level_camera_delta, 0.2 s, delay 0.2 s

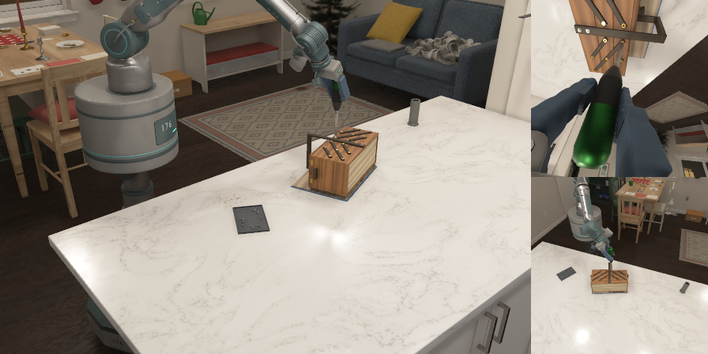R 222 618 1755, 35 84 41, -75 0 66, 36. Base. Camera 1674, -1 47 88, 100 1 0

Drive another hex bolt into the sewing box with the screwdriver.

R499509500500500500464 B500500500
